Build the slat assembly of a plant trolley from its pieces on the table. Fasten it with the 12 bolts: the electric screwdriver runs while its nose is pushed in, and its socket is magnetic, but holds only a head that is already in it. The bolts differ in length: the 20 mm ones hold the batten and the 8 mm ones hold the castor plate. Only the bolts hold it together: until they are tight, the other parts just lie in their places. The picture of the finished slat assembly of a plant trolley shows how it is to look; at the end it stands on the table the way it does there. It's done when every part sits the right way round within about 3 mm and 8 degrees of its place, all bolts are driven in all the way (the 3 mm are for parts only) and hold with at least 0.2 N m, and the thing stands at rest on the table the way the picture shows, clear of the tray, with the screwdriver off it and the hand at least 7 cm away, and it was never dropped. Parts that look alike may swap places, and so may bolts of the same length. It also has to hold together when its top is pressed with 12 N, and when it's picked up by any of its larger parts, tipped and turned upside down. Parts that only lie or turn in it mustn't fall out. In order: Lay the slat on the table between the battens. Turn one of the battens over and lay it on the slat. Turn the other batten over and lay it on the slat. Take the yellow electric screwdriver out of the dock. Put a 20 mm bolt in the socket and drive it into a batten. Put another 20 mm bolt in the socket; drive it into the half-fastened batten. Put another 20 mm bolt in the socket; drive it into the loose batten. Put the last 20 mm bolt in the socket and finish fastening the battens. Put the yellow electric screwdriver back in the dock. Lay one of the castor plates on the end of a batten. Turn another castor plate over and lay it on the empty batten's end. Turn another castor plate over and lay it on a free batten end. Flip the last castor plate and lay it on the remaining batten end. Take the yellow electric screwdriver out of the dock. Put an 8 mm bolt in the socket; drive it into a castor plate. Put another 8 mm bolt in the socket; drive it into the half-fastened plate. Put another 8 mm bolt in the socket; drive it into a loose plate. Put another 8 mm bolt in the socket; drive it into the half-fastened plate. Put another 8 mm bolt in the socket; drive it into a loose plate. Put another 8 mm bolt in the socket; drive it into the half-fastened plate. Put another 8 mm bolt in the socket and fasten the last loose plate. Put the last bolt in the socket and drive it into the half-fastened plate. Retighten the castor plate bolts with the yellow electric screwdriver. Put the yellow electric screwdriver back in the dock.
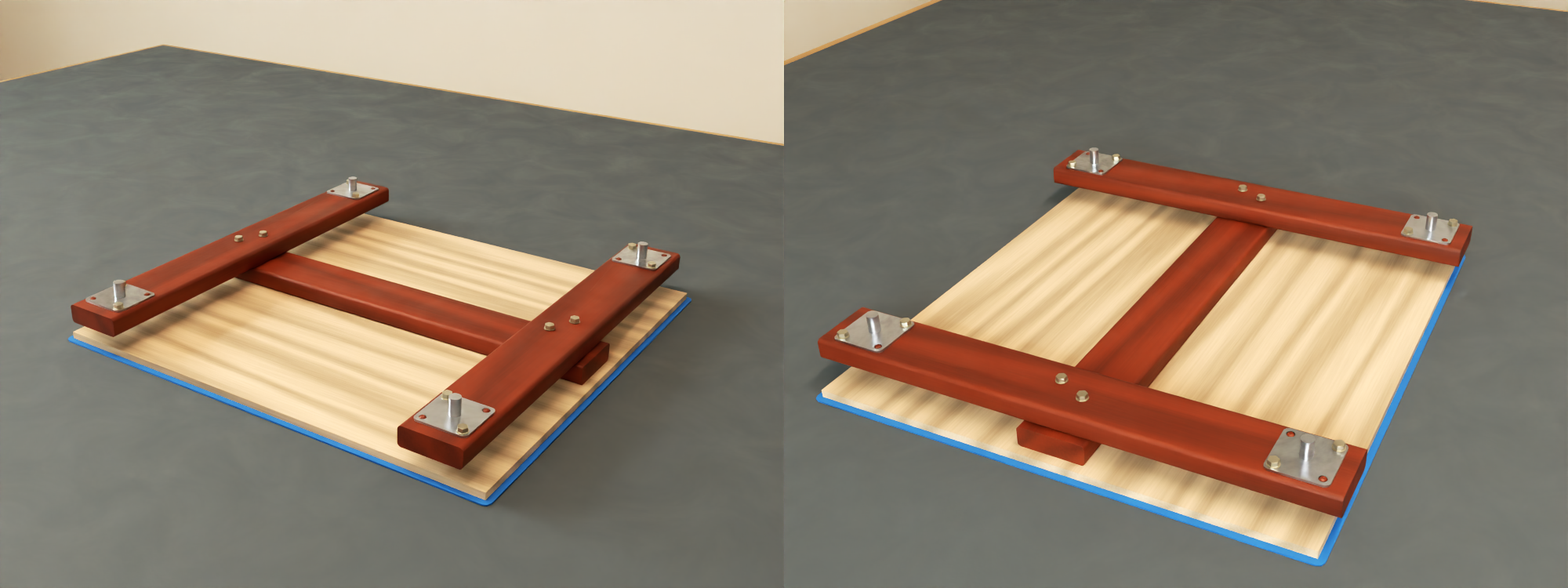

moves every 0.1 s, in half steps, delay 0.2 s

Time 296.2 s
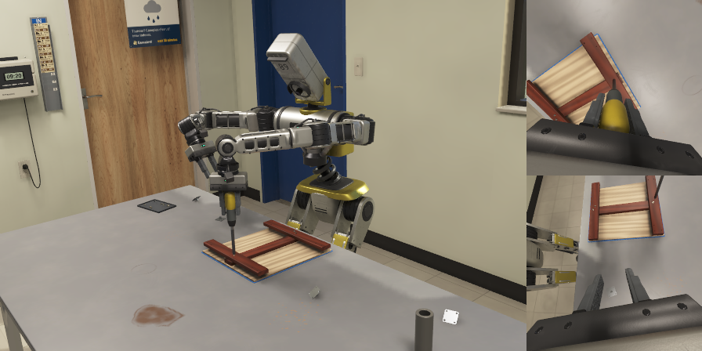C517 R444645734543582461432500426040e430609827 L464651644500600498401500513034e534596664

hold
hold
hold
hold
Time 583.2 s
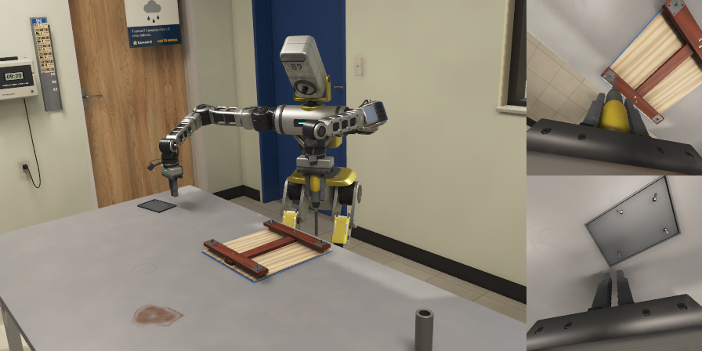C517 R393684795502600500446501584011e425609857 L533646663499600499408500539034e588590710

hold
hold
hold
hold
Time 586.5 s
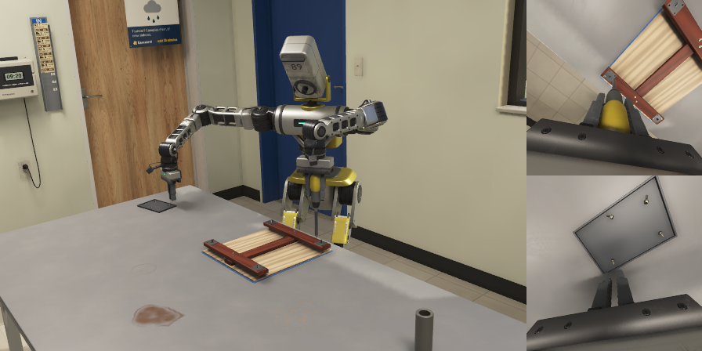C517 R392687796500600500448500585011e425609856 L533646663499600499408500539034e588590710

L497512492
L498510497
L497508500
L500506500
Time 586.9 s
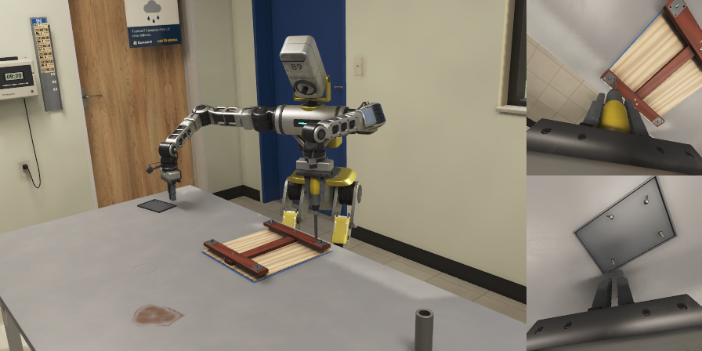C517 R392687796500600500448500585011e425609856 L532649661499600499408500539034e586592710

L501506502
L501506502
L500508500
L500508500
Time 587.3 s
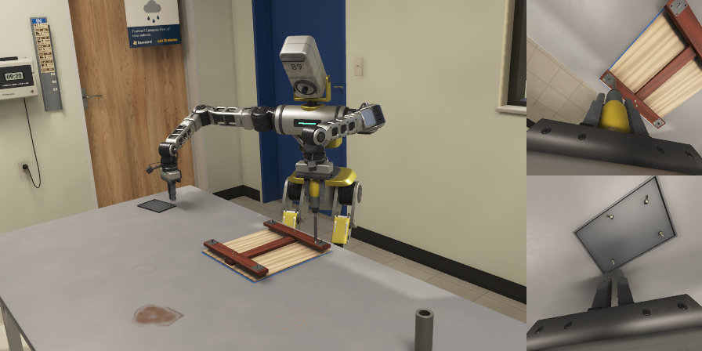C517 R392687796500600500448500585011e425609856 L532650661499600499408500539034e586593709

L500508500
L500510500
L499510498
R500500500
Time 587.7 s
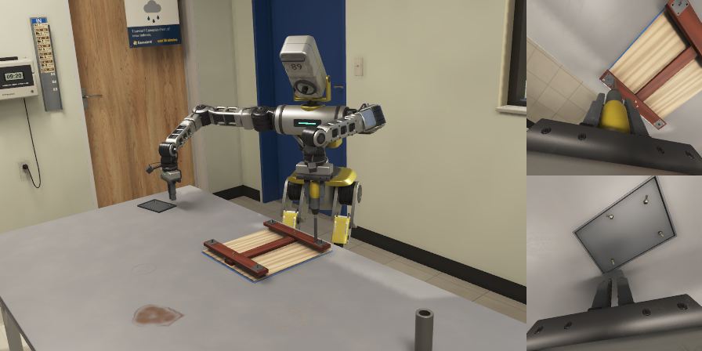C517 R392687796500600500448500585011e425609856 L532652661499600499408500539034e586593709

hold
L502506499
L503506500
hold
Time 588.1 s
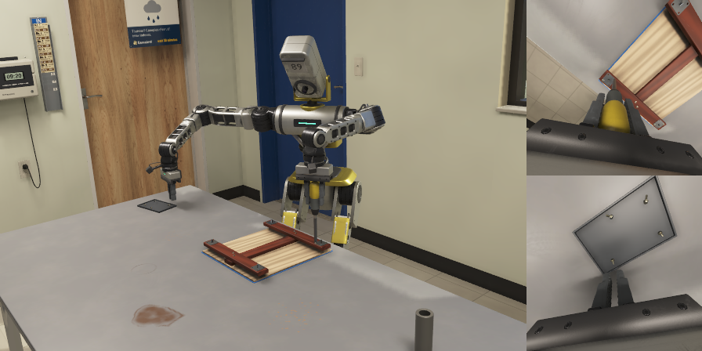C517 R392687796500600500448500585011e425609856 L532652661499600499408500539034e586594709

L500506500
L498506501
hold
L500506500
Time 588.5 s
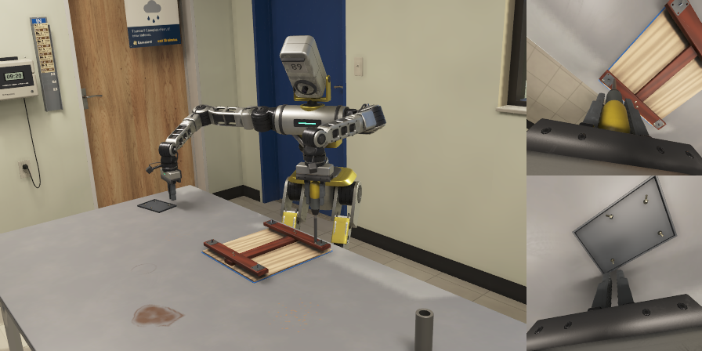C517 R392687796500600500448500585011e425609856 L532652661499600499408499539034e587594709

hold
hold
hold
hold
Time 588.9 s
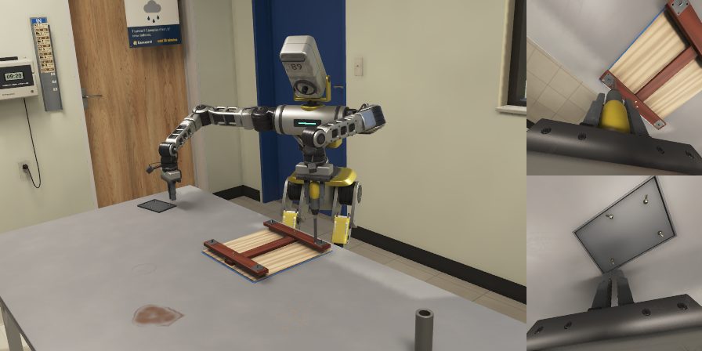C517 R392687796500600500448500585011e425609856 L532652661499600499408500539034e586594709

hold
hold
hold
hold
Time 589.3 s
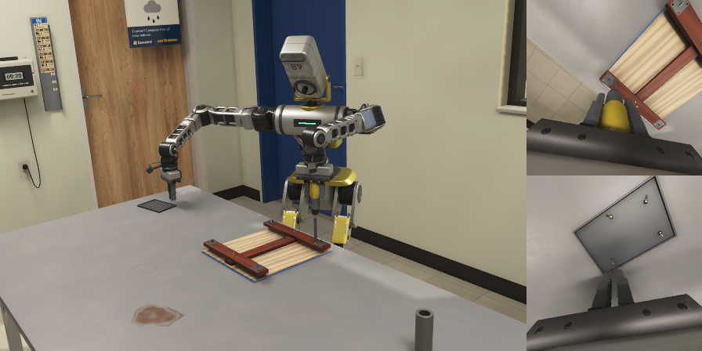C517 R392687796500600500448500585011e425609856 L532652661499600499408500539034e586594709

hold
hold
hold
R499502498
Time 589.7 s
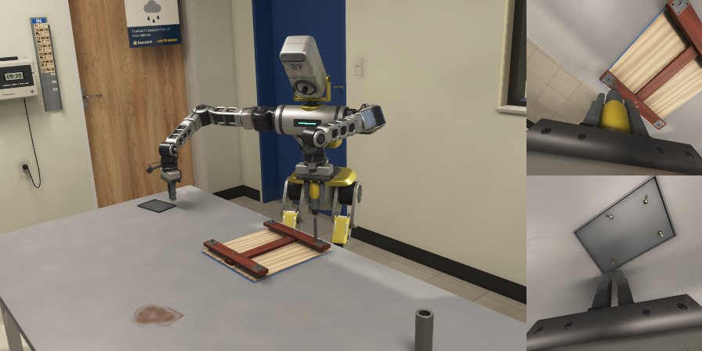C517 R392687796500600500448500585011e425609856 L532652661499600499408500539034e586594709

R492506496 L502508499
R485510493500500500505
R479514491
R477518489499500498497
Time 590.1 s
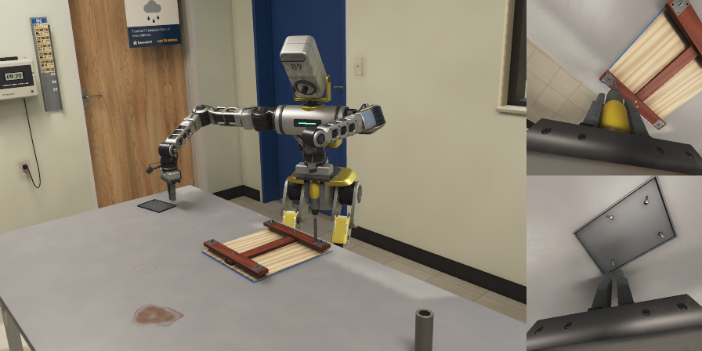C517 R392688796500600500448500585011e424609855 L532652661499600499408500539034e586594709

R485516493 L500508500
R493514497
R497510500
R497510500
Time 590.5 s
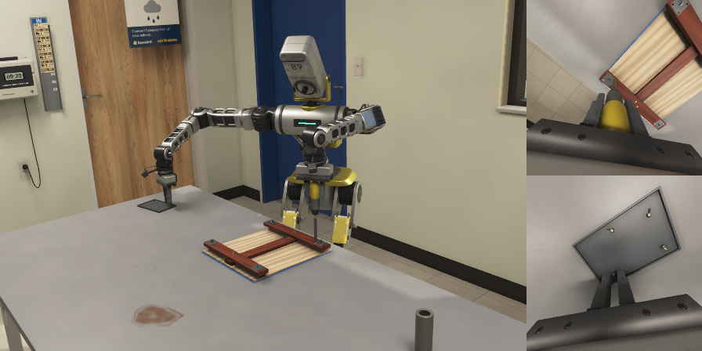C517 R387691794501600500448501585013e423611852 L532652661499600499408500539034e586594709

hold
hold
R500498500500500500494
hold
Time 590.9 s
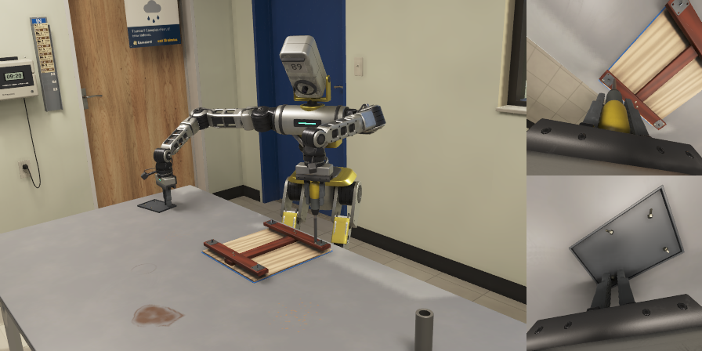C517 R387693794501600500448501585013e423612851 L532652661499600499408500539034e586594709

hold
L500510500
hold
R500500500500500500497
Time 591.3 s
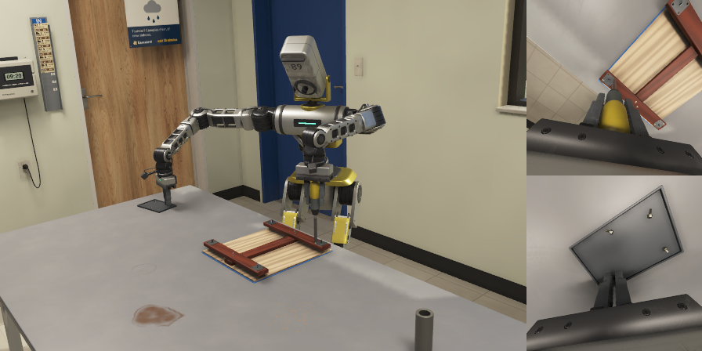C517 R387693794501600500448501585007e423612851 L532652661499600499408500539034e586594709

hold
hold
hold
R499502498
